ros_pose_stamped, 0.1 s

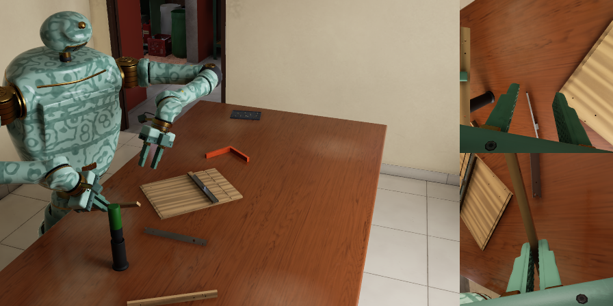R 466 -135 129, 0 61 -80, 50 -69 -52, 8. L 412 74 174, 0 -48 -88, 6 88 -48, 43. Base. Camera 1594 -774 937, -62 65 -45, 72 69 1
right_pose: {position: {x: 0.4659, y: -0.1346, z: 0.1287}, orientation: {x: -0.915, y: -0.246, z: -0.084, w: 0.309}}
right_gripper: {position: 0.0078}
left_pose: {position: {x: 0.4121, y: 0.0741, z: 0.1738}, orientation: {x: 0.027, y: 0.968, z: -0.248, w: 0.007}}
left_gripper: {position: 0.0428}
base: {forward: 0.0000, left: 0.0000, turn_left: 0.000}

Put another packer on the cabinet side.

right_pose: {position: {x: 0.4590, y: -0.0806, z: 0.1362}, orientation: {x: -0.913, y: -0.139, z: -0.057, w: 0.379}}
right_gripper: {position: 0.0000}
left_pose: {position: {x: 0.4071, y: 0.0548, z: 0.1800}, orientation: {x: 0.017, y: 0.962, z: -0.272, w: 0.004}}
